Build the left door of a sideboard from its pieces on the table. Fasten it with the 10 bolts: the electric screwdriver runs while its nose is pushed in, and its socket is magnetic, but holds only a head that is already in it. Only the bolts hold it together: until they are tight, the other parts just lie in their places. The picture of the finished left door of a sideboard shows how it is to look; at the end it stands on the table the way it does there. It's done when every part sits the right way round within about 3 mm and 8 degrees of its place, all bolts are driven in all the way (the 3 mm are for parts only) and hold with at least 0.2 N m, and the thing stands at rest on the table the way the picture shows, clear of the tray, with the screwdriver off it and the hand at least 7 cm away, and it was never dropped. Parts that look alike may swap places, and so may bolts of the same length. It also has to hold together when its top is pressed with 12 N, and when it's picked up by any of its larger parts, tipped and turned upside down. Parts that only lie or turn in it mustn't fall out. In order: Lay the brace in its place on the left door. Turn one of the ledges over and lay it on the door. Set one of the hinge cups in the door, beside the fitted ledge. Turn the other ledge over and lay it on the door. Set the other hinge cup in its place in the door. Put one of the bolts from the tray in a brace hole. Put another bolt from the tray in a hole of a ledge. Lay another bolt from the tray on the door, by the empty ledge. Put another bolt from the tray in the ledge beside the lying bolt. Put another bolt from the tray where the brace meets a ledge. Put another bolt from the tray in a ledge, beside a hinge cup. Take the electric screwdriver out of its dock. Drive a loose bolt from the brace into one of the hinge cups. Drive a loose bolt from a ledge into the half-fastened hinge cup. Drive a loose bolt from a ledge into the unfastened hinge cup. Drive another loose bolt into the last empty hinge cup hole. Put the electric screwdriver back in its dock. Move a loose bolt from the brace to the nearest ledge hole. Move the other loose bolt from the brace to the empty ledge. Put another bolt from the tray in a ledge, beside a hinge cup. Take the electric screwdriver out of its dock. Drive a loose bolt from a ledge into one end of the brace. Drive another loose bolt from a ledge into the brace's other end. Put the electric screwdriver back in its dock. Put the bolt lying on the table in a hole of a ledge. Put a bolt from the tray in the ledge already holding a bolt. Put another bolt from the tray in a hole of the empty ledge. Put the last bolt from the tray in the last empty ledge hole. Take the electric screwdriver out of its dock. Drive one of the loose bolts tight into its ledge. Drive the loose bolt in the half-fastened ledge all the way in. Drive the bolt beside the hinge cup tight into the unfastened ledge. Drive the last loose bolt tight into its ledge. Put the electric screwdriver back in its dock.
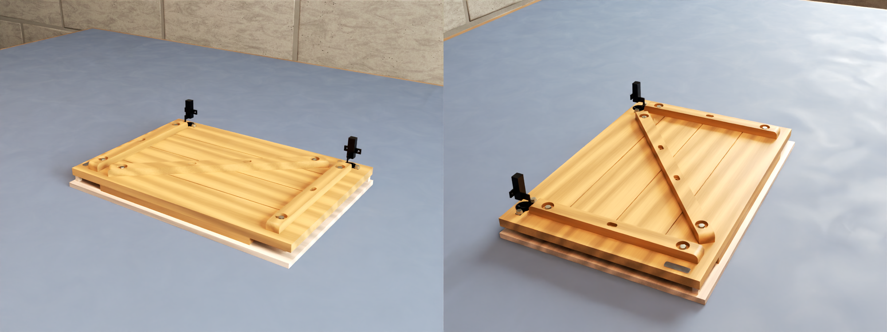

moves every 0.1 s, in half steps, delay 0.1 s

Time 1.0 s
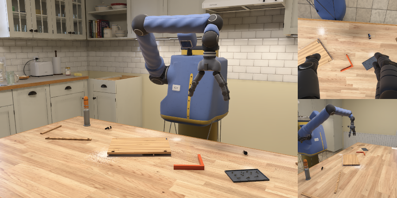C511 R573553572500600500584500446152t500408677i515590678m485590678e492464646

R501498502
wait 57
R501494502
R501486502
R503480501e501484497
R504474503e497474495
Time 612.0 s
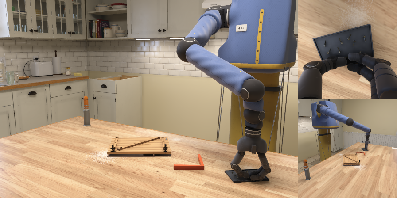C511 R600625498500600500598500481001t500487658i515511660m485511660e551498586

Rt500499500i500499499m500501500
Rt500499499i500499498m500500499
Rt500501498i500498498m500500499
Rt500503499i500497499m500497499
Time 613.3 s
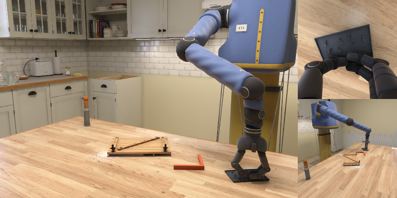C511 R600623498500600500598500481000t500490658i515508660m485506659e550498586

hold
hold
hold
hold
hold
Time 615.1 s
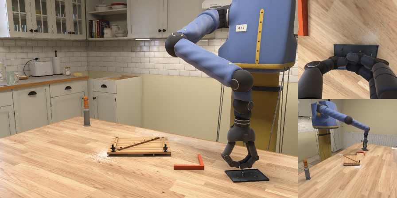C511 R591617509500600500599500512000t500490659i515508660m485507659e535491593

R440490574503436501500
R442492573502436499500
R440490574502436499500
R437488575502436499500e436458551
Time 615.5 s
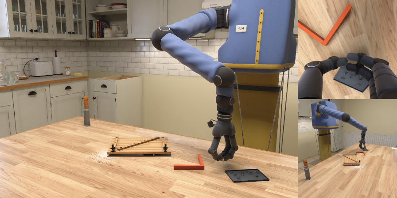C511 R578616525500600500581501558000t500490659i515508660m485507659e518483603

R438488574502436499500
R439490572500436500500
R444492572501436502500
R444492572503436501500
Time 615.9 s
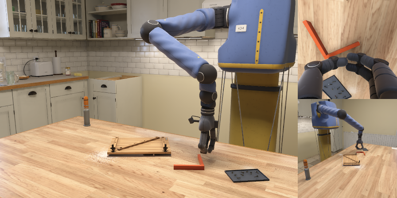C511 R564614541500600499544501590000t500490659i515508660m485507659e504474615

R446492571502436499500e457462552
R444488572502436499500
R442488573502436499500
R438490573500436500500
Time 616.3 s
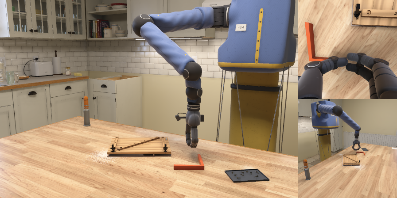C511 R551612557499600500495500600000t500490659i515508660m485507659e494465627

R433492573500436500500e453488581
R433492573502436499500e454496589
R435492576502436499500e460494591
R436486574500436500500e462496596
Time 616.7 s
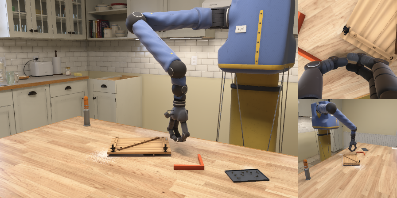C511 R536611574500600500448500586000t500490659i515508660m485507659e484461645

R439494576501436502500
R438492575501436502500e472492589
R440492569500436500500e474504597
R448496563500440500500
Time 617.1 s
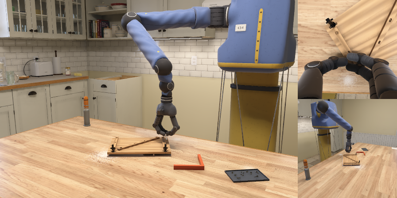C511 R522609590500600500414500551000t500490659i515508660m485507659e476458665

R460498551503446501500
R469492533501454502500
R481500525500470500500
R486504522500484500500
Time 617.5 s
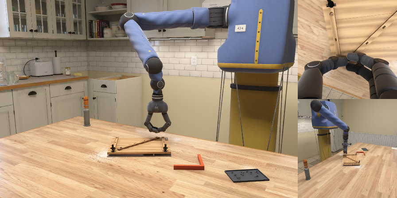C511 R512609601500600500401500512000t500490659i515508660m485507659e473457679

R485512520
R489518514
R497522508
R501520502
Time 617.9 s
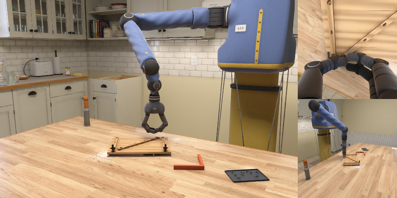C511 R508612606500600500400500505000t500490659i515508660m485507659e472458683

R502510499
R504500498500498500500
hold
hold
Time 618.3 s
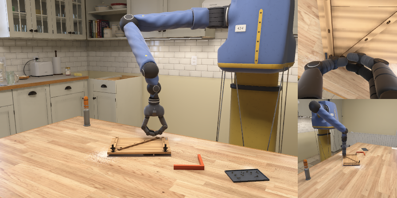C511 R508615606500600500400500504000t500490659i515508660m485507659e473460682

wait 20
R503498501
R504500503
R506504504
R504506505
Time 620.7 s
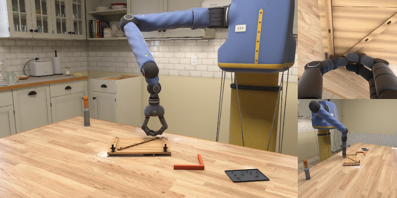C511 R508615606500600500400500504000t500490659i515508660m485507659e473460682

R502504504
hold
R503498501
hold
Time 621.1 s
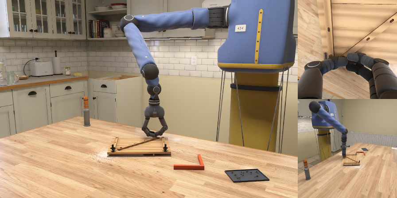C511 R509617606500600500400500504000t500490659i515508660m485507659e473461682

hold
hold
hold
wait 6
R505496497
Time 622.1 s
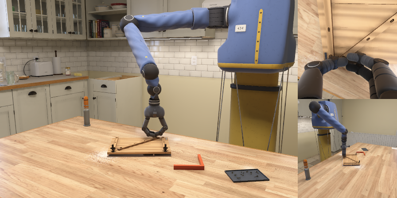C511 R509617606500600500400500504000t500490659i515508660m485507659e473461682

R506494495
hold
hold
hold
hold
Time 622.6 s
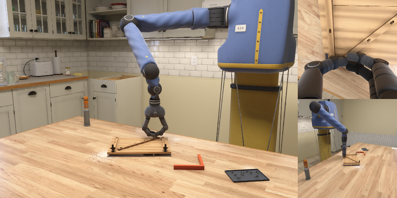C511 R509617606500600500400500504000t500490659i515508660m485507659e473460681

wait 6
R503498501
R504500503
hold
hold
hold
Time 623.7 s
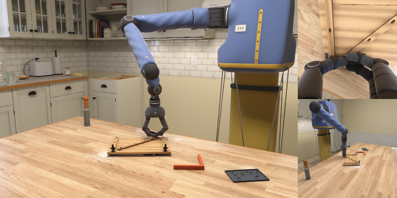C511 R509617606500600500400500504000t500490659i515508660m485507659e473461681

hold
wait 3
Ri500499499
Rt500501500i500499500
Rt500499500i500501500m500501500
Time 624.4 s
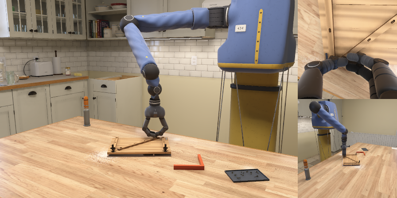C511 R509617606500600500400500504000t500490659i515507660m485507659e473461681

Rt500497500i500503500m500503500
Rt500495500i500504500m500504500
Rt500493500i500508500m500508500
Ri500507500
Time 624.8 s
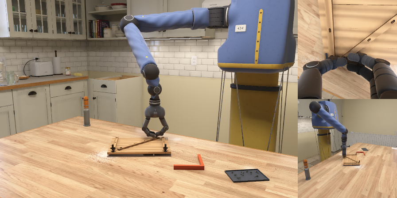C511 R509617606500600500400500504001t500486659i515510660m485510659e473461681

Rm500505501
Rm500503501
hold
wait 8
R504486503
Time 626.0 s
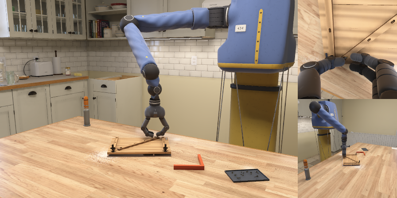C511 R509617606500600500400500504012t500482659i515517660m485516660e473461681

R502470508
R501462515
R499464521
R499476516
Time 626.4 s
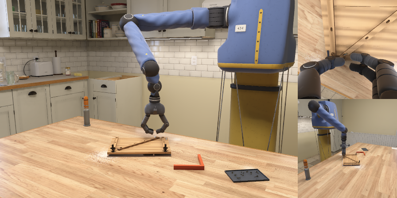C511 R509612608500600499400500504012t500482659i515517660m485516660e472458685

hold
R503496501
hold
hold
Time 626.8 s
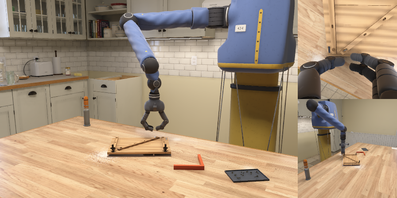C511 R509609610500600500400500504012t500482659i515517660m485516660e472457687

hold
hold
hold
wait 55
R509492496
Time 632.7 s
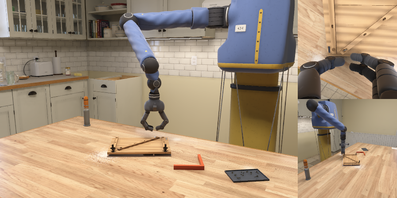C511 R509609610500600500400500504012t500482659i515517660m485516660e472457688

R519484489
R531486476501508502500
R542496466501518502500e508506452
R553502454500526500500
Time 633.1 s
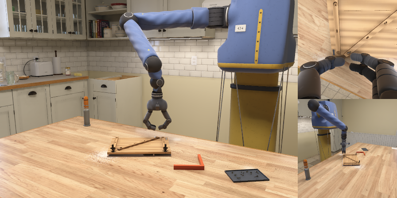C511 R513608606500600500400500508012t500482659i515517660m485516660e472456684

R566502443500532500500
R574502442500532500500e518524422
R577500438498532501500
R574502442500532500500
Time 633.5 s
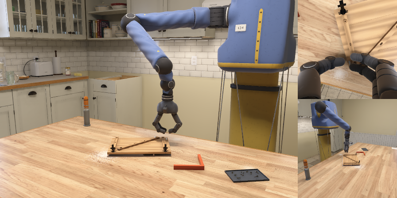C511 R528609593500600500405500531012t500482659i515517660m485516660e476460668

R569506442500532500500
R567508441500530500500
R568508438500530500500e533524426
R569506435498532501500
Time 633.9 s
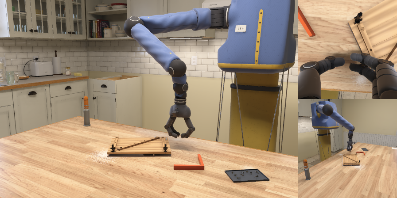C511 R542611580500600500415500553012t500482659i515517660m485516660e482466651

R572506438498532501500
R574506442500530500500
R574506442500530500500
R574508442498530501500e547528433
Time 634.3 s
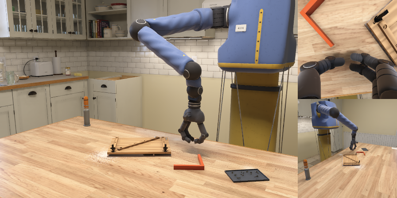C511 R558613566500600501431500572012t500482659i515517660m485516660e491472634

R574506437498532501500
R576504436498532501500
R577504438500530500500
R574502442500530500500
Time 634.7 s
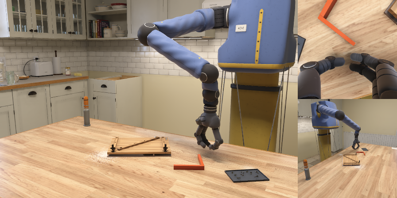C511 R574615552500600500450499587012t500482659i515517660m485516660e502478619

R572500443498532501500
R572502443498532501500
R569504442498530501500
R571506441498530501500e566522448
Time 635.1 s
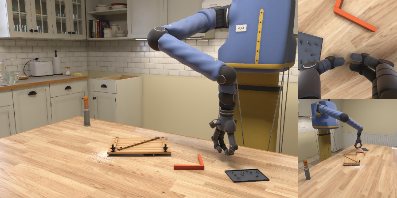C511 R589616539500600501473499596012t500482659i515517660m485516660e515484606

R572508443500532500500
R573506440500532500500
R572504438498530501500
R569502442498528501500
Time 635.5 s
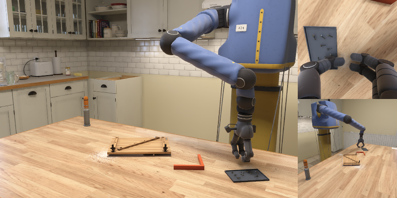C511 R605618525500600501497499600012t500482659i515517660m485516660e531490595

R565502446498526501500
R551500455498522501500
R533500468498516501500
R518500482
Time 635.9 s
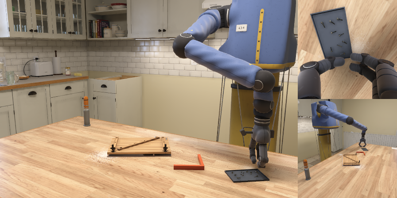C511 R616618515500600501514499599012t500482659i515517660m485516660e546494587

R506498495498502501500
hold
hold
R503498501
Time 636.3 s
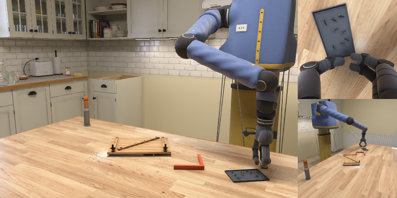C511 R618619512500600501517499598012t500482659i515517660m485516660e548494585

hold
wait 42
R498504501500498500500
R493514499500496500500
R491518500500494500500
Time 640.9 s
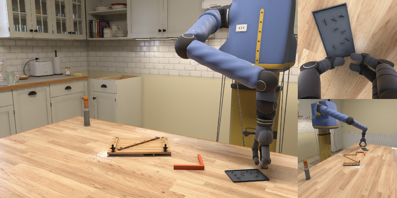C511 R618619512500600500517500599012t500482659i515517660m485516660e548494586

R492518502500492500500
R495516503
R499514503
R501508502
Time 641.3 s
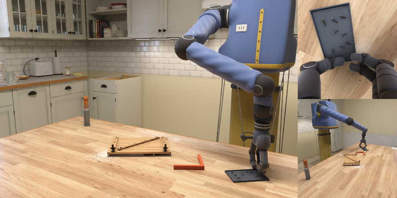C511 R616624513500600501512499599012t500482659i515517660m485516660e548496586

hold
hold
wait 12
R502500499
R504500498
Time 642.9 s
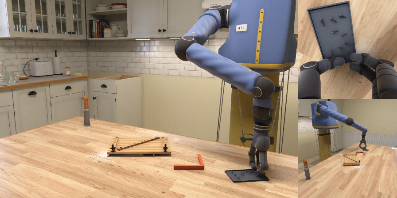C511 R616625513500600500512500599012t500482659i515517660m485516660e548497586

R504502498
R503498501
R501496502
hold
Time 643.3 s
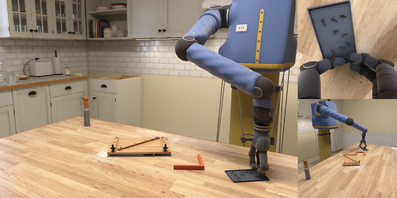C511 R616625512500600501512499599012t500482658i515517660m485516660e549497586

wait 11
Rm500500499
hold
hold
hold
hold
Rm500500501
hold
R504498500
R504500500
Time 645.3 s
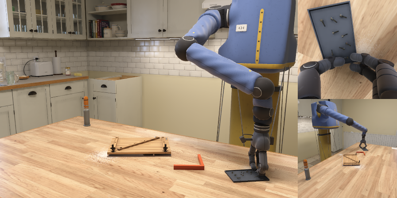C511 R615625512500600500512500599012t500482659i515517660m485517660e549497586

R503500501
hold
hold
hold
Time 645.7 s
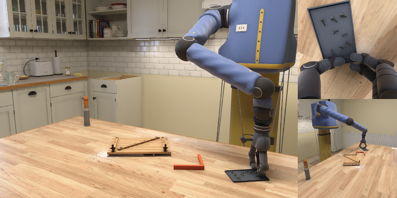C511 R616625512500600500512500599012t500482658i515517660m485517660e549497586

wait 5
Rm500500499
hold
hold
hold
Rt500501500
Rm500499500
hold
R502500504
hold
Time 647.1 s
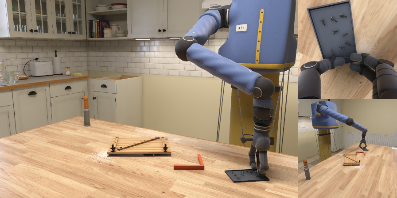C511 R616625512500600500512500599011t500483658i515516660m485517660e549497586

Rt500499501m500500501
hold
hold
hold
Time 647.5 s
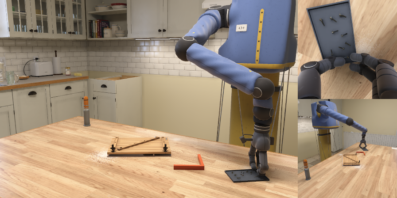C511 R616625513500600500512500599011t500483658i515516660m485516660e549497586

hold
hold
Rt500498501
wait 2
Ri500501501
hold
Rm500500499
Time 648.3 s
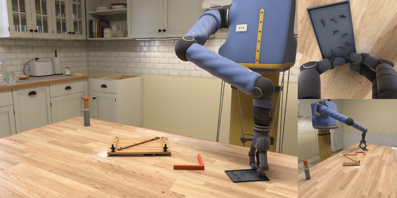C511 R616625513500600500512500599012t500482659i515516660m485517660e549497586

hold
hold
hold
hold
Ri500502501
R501498502t500500501
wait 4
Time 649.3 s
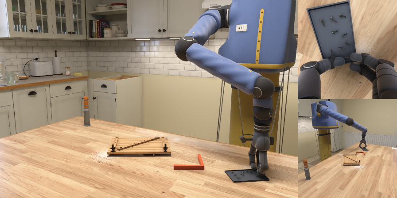C511 R616625513500600500512500599012t500482659i515517660m485517660e549497586

hold
hold
hold
Ri500501500
hold
Rm500500501
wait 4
Rt500499500i500500501
hold
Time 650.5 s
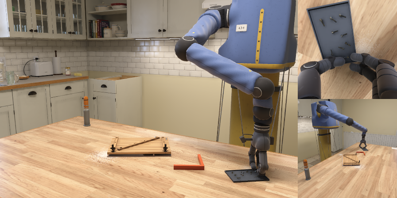C511 R616625513500600500512500599012t500482659i515517660m485517660e548497587

Rm500500499
Rt500500499
hold
Rt500501500i500499500
